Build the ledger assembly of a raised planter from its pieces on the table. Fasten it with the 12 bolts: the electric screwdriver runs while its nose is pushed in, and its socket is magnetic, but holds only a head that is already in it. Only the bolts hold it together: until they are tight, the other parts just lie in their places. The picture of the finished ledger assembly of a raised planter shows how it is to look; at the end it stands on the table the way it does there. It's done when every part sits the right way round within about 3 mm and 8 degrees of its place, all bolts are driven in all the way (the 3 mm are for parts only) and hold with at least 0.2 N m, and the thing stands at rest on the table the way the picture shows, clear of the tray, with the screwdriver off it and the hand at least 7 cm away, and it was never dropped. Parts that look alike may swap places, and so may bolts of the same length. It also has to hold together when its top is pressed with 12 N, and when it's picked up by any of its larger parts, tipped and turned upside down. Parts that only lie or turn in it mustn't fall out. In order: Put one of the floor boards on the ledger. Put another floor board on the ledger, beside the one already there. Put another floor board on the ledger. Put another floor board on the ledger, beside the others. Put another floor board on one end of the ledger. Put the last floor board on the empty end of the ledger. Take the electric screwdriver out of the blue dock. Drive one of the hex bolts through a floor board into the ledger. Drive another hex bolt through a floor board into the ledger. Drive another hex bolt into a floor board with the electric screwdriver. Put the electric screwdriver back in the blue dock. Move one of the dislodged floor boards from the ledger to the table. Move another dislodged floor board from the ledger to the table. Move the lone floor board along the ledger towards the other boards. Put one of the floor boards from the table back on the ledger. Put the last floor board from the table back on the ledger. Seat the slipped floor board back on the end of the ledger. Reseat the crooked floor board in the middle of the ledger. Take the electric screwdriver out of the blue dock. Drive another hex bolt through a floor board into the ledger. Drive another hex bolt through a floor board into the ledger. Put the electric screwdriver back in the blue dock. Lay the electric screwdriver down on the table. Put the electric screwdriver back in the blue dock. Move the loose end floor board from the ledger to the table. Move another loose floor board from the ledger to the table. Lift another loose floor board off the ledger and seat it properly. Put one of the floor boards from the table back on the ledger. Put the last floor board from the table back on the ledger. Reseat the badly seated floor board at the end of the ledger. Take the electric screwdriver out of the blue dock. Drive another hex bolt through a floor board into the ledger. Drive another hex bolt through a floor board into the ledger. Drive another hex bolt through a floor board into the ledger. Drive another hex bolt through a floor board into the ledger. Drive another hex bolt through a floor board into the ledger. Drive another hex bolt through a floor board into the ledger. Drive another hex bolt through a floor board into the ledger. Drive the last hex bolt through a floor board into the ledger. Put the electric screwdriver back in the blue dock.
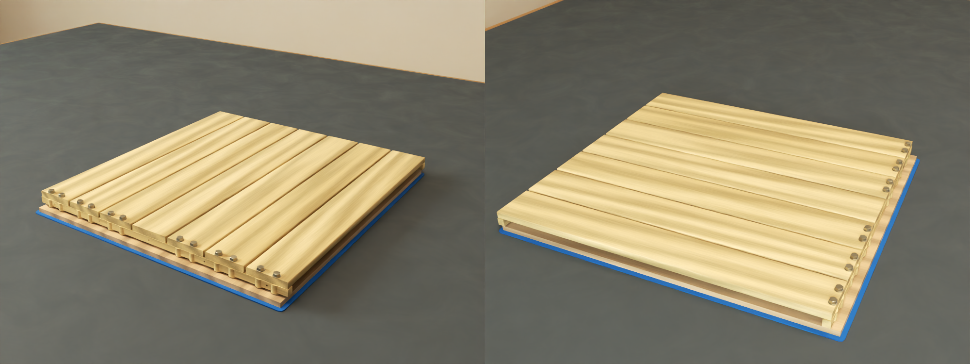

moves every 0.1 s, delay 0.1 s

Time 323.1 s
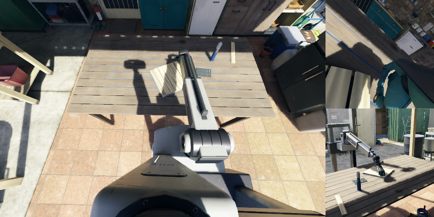C569 R549716461505600500511500599000t517542603i522551601m506533581r492530574l484531565e547659409

R500506500i499495497m500499496r500499496l501499496
R501507500m500499496r500499496l501500496
R501507500500501500500m500499496r500499496
R502507500t501507496m500499496r500499496l500500498
R501505500m500500496r500499496l500500498
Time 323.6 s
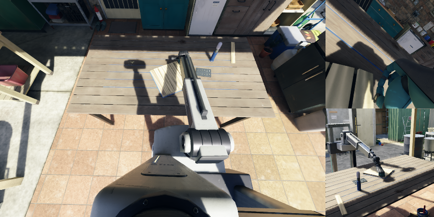C569 R549720461505600500511500599000t517542603i521551601m507532574r492528568l484530559e547662409

R499503500r500500496
R498501499m500500497l500501499
R497501499m500501498r500500497l500501499
R497501499m500501498r500500497
R497501499
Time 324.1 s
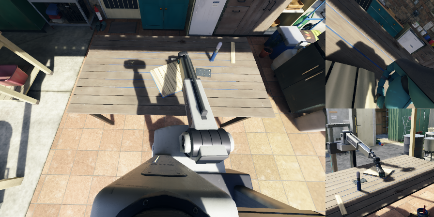C569 R548720461505600500511500599000t516542603i521551601m507532570r492528564l483531556e546662409

R498501499
R499501499
hold
R501500500r499501499
R503498501
R503493501
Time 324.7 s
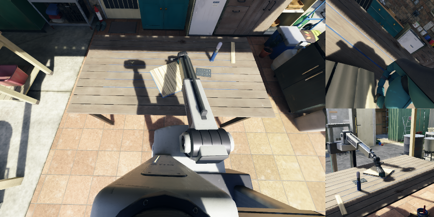C569 R547720460505600500511500599000t517542603i521551601m507533570r492529564l483531556e546662409

R502490501r500500499
R501489501
R501491501
hold
hold
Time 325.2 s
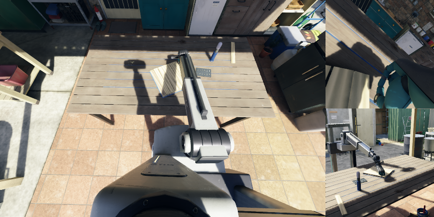C569 R548715461505600500511499599000t517542603i521551601m507533570r492529564l483531556e546658409

hold
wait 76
R498500499
R490499495
R482498491
R477499489
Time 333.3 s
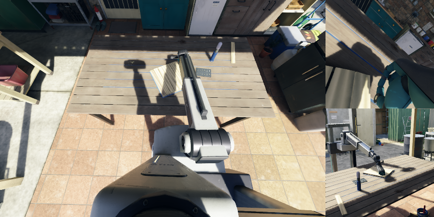C569 R545715459505600500511500599000t517542603i521551601m507533570r492529564l483531556e543658407

R477501489
R482502492
R487502494
R489501495
R489501495
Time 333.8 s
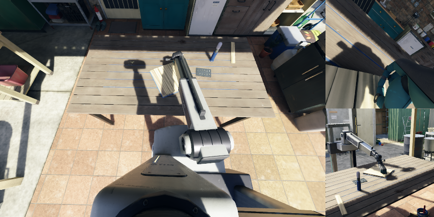C569 R535716454505600500512499599000t517542603i521551601m507533570r492529564l483531556e535658402

R493503497
R498505500
R501505501
R501505500
R502503500
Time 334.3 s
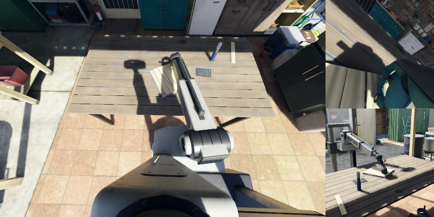C569 R532718453505600500511499599000t517542603i521551601m507533570r492529564l483531556e533660402

R503501502
R504501502
R504500502
R504500502
R503499501
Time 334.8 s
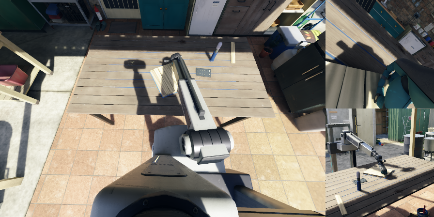C569 R534718454505600500511500599000t517542603i521551601m507533570r492529564l483531556e534661403

hold
hold
R500497500
R500495498
R502494492500501500500
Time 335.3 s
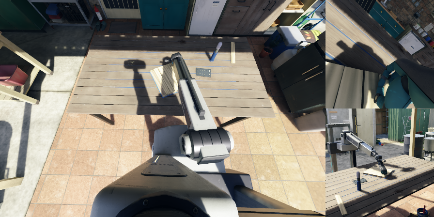C569 R534718454505600500511500599000t517542603i521551601m507533570r492529564l483531556e534660402

R506493484500503500500
R511495476500505500500
R515497470500507500500
R517498465500508500500
R518498462499509500500
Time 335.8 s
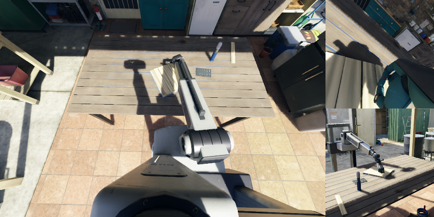C569 R539715442505600500520499598000t517542603i521551601m507533570r492529564l483531556e537657388

R518499460499510500500
R517501458499510500500
R518501457499510500500
R518501457499510499500
R517501459499510499500
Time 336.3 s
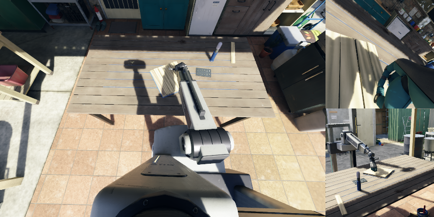C569 R548715419504600499537500593000t517542603i521551601m507533570r492529564l483531556e541656367

R516501461499509500500
R513501466499508500500
R510500471500507500500
R509501476500505499500
R507502482499503499500
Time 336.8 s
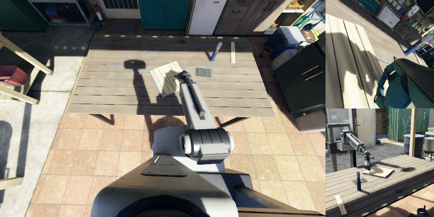C569 R555715400504600499551499586000t517542603i521551601m507533570r492529564l483531556e543655351

R504502491
hold
R501500501
hold
hold
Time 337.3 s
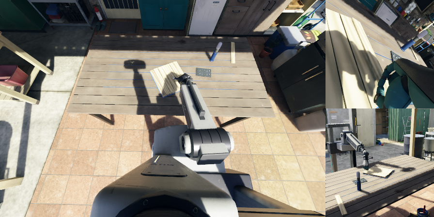C569 R556715397505600498552500585000t517542603i521551601m507533570r492529564l483531556e544655350

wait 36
R500501501
R500503501
R500505501
R499506500
R499505500
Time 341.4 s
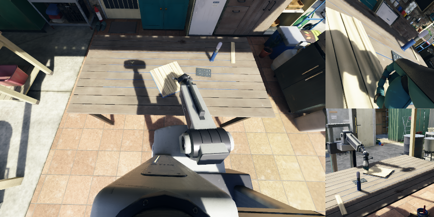C569 R556717397505600498552500585000t517542603i521551601m507533570r492529564l483531556e543656350

R500504500
R501504500
R501503500
R501502501
hold
